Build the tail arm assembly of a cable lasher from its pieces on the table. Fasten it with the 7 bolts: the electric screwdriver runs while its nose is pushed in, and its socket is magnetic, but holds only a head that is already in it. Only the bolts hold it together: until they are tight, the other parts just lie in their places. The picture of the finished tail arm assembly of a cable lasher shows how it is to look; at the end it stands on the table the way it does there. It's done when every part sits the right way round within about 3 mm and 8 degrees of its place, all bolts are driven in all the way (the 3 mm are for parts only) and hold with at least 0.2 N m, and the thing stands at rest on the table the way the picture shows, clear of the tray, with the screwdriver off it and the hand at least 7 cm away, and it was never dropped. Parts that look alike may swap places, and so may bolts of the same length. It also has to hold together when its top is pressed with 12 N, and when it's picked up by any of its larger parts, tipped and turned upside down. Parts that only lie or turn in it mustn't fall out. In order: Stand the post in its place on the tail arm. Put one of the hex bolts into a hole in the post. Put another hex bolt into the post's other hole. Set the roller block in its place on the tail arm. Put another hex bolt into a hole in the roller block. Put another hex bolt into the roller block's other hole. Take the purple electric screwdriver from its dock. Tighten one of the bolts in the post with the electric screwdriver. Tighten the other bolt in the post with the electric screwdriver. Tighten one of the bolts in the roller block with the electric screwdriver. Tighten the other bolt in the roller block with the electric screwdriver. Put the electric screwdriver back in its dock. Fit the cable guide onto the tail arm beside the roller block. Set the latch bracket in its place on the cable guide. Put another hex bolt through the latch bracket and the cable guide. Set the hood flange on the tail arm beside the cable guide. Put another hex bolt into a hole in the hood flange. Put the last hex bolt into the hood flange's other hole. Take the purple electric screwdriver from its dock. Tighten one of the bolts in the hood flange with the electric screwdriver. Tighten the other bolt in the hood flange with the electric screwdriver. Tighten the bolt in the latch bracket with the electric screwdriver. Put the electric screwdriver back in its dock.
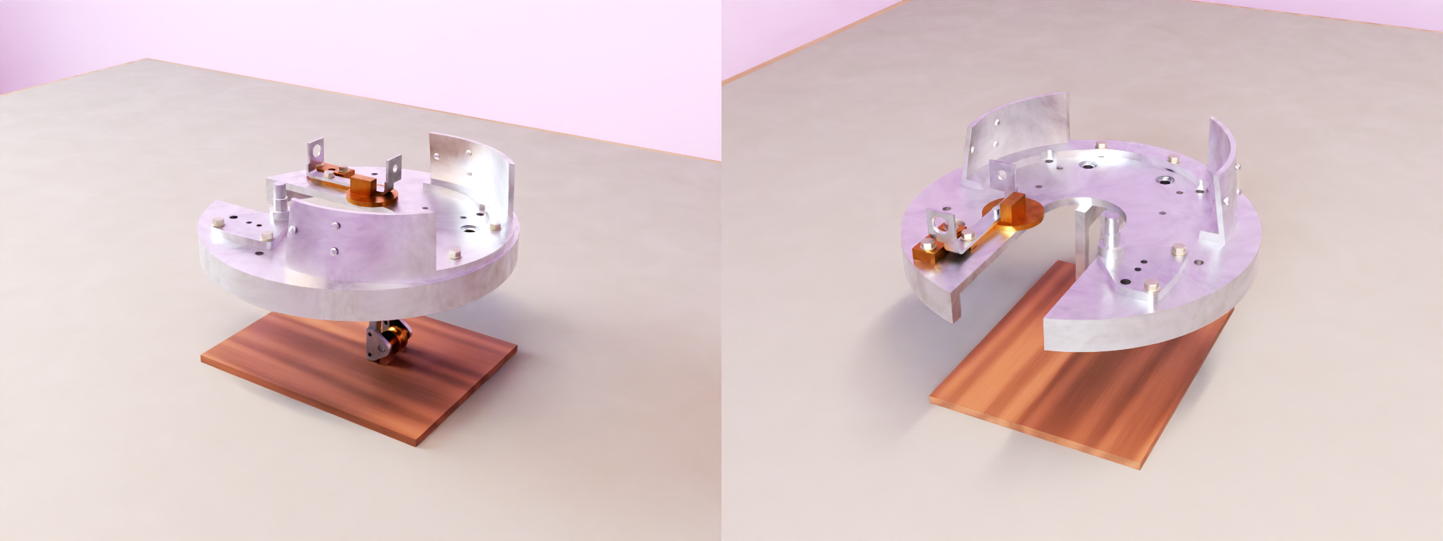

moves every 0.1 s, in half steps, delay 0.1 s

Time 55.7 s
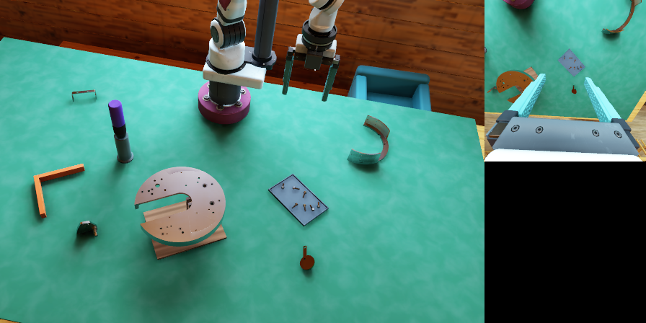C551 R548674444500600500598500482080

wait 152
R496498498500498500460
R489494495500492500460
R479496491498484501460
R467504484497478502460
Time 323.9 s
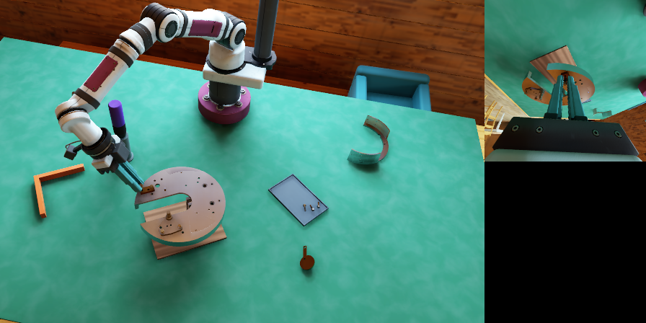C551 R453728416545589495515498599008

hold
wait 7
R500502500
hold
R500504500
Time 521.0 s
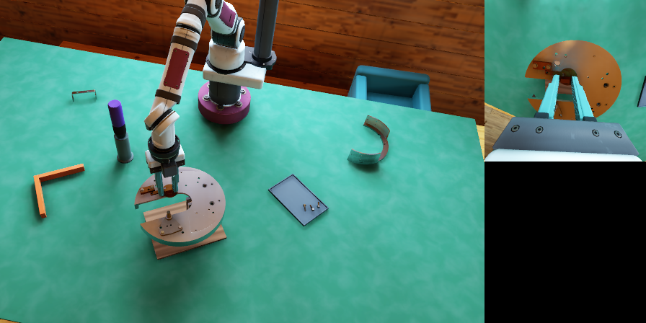C551 R471729414499600499593501538025

R501460502
R501468502
R500484500
hold
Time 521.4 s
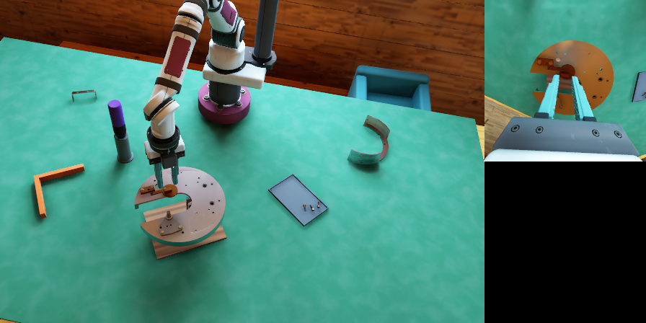C551 R471723415499600499593501538025

hold
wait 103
R495498503501500502489
R483492507502502503500
R464488516506502505500
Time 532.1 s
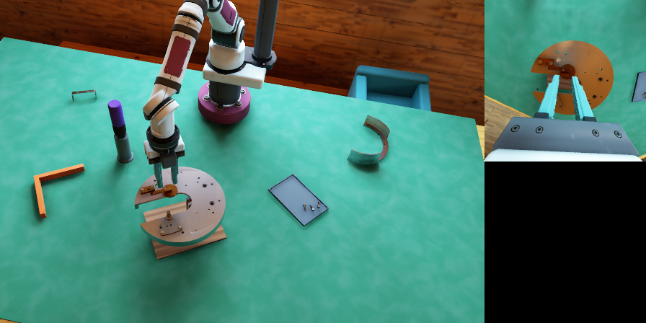C551 R470723415498600500593502538015

R444492528511502509500
R426500541515504514500
R413508550519506516500
R406514557523508518500
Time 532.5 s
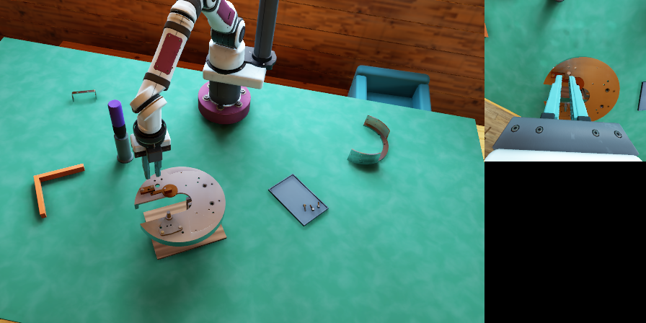C551 R457722422491599508593505536014

R407516562523506518500
R409516565523506518500
R412518570524506517500
R416520572525506514500
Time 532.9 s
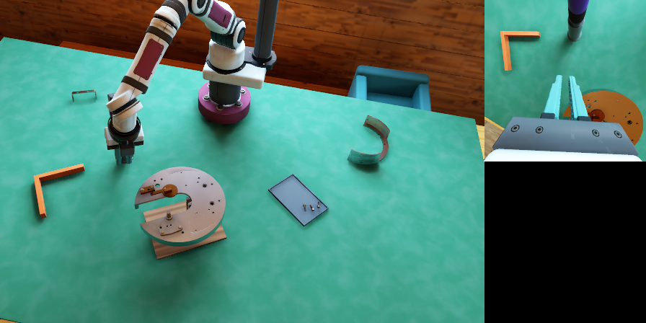C551 R439725433482596522594510533014

R420520574527506513500
R424520576528506512500
R425522578527506510500
R427524580526506509500
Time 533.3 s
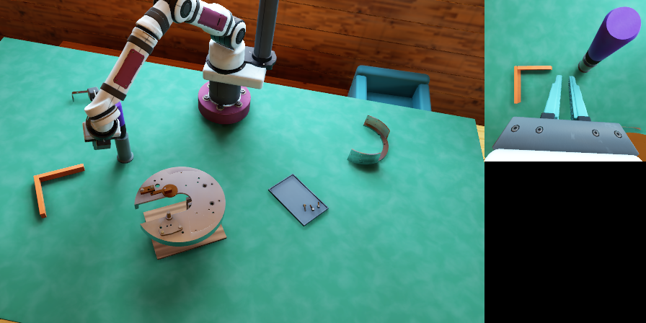C551 R420730451476587543595512530014

R430524584527506507500
R434522586527506507500
R438524589526504506500
R442526591527504503500
